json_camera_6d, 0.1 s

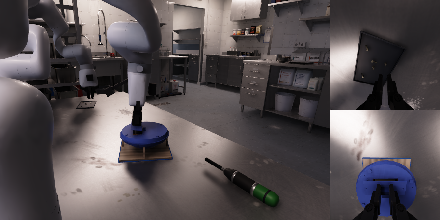R -94 24 672, -9 96 26, -13 -27 95, 17. L -453 -93 1216, 9 99 13, 84 -14 52, 10. Camera 343, 1 -95 -30
{"right": {"position": [-0.094, 0.024, 0.672], "rotation": [-0.988, -0.049, -0.149, -0.130, -0.270, 0.954], "gripper": 0.017}, "left": {"position": [-0.453, -0.093, 1.216], "rotation": [-0.537, -0.067, 0.841, 0.839, -0.143, 0.525], "gripper": 0.010}}

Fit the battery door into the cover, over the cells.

{"right": {"position": [-0.094, 0.024, 0.672], "rotation": [-0.988, -0.049, -0.149, -0.130, -0.270, 0.954], "gripper": 0.000}, "left": {"position": [-0.454, -0.084, 1.221], "rotation": [-0.550, -0.069, 0.832, 0.830, -0.149, 0.537], "gripper": 0.010}}
